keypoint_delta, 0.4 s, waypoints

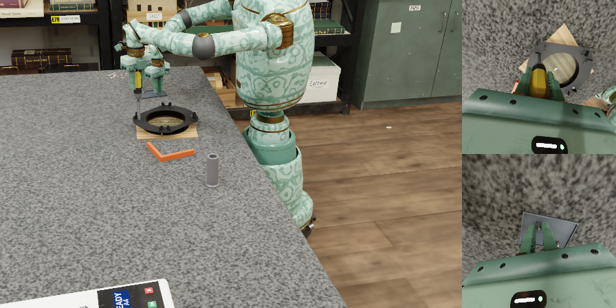R -295 951 2361, 0 100 0, -65 0 -76, 15. L -329 794 2014, 0 100 0, 72 0 69, 29. Base. Camera 975, 2 47 88, 100 -4 0

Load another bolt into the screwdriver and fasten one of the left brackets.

R499500500501501499501501499 L500506499492499494506499507
